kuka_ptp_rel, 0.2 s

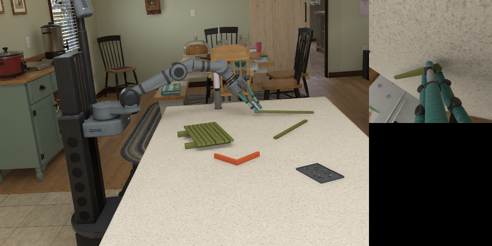R joints 13 -26 59 40 -28 52 100, 880 65 39, 60 -4 -80, -79 5 -61, 21. Torso joints 546. Base. Camera 728 -2238 631, -10 96 -27, 99 8 -8

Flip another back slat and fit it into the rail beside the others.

PTP_REL {A1 -0.30, A2 0.05, A3 -4.09, A4 0.68, A5 -0.76, A6 2.56, A7 -1.17}
GRIP(0.0)
